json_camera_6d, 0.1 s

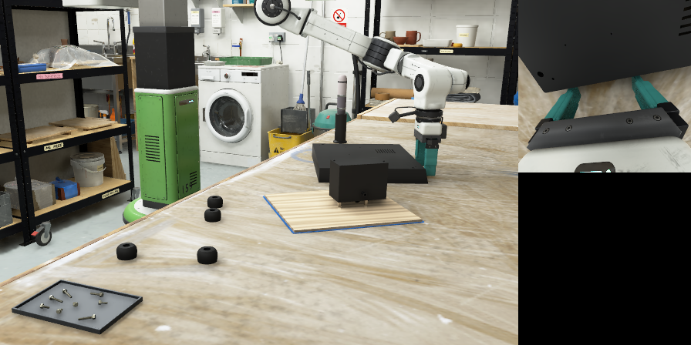R 444 -17 1435, 1 97 26, 6 -25 97, 94. Base. Camera 375, 0 -97 -26
{"arm": {"position": [0.444, -0.017, 1.435], "rotation": [-0.998, -0.010, 0.061, 0.061, -0.255, 0.965], "gripper": 0.094}, "base": [0.000, 0.000, 0.000]}

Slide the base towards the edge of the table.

{"arm": {"position": [0.410, -0.014, 1.423], "rotation": [-0.986, -0.044, 0.159, 0.165, -0.251, 0.954], "gripper": 0.094}, "base": [0.000, 0.000, 0.000]}
